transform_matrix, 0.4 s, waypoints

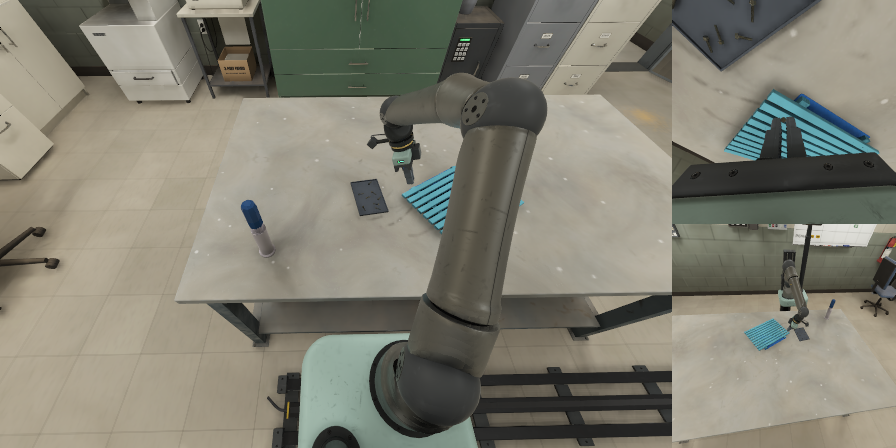R 592 -97 79, -18 -36 -91, 95 -31 -7, 6. Base. Camera 5 149 673, 57 -1 -82, -2 -100 0
matrix: 0.260 0.948 -0.182 0.592 0.879 -0.311 -0.362 -0.097 -0.400 -0.066 -0.914 0.079; gripper: 0.006
base: 0.000 0.000 0.000

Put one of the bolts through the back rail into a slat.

matrix: 0.231 0.971 -0.053 0.550 0.971 -0.227 0.081 -0.257 0.067 -0.070 -0.995 0.091; gripper: 0.000
